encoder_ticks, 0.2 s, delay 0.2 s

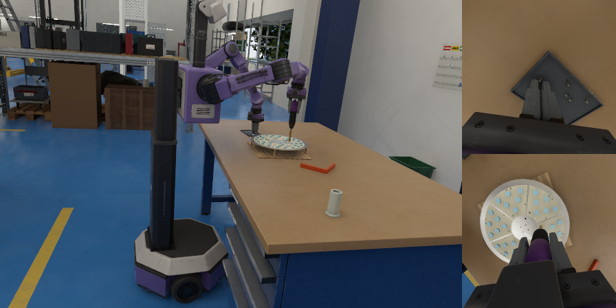R joints 115 25 72 83 -38 -89 9, 562 -57 231, 7 19 -98, 94 -35 0, 35. L joints 132 16 4 105 -26 -33 65, 495 293 24, 5 4 -100, -58 82 0, 6. Torso joints 686. Base. Camera -311 -1701 523, 30 91 -29, 95 -29 8
3351,2337,2863,2987,1621,1031,2149,35,3555,2230,2096,3239,1751,1676,2784,6,686,0,0,2048

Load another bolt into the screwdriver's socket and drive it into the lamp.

3351,2336,2863,2987,1618,1035,2148,0,3541,2227,2095,3235,1746,1690,2781,8,686,0,0,2048
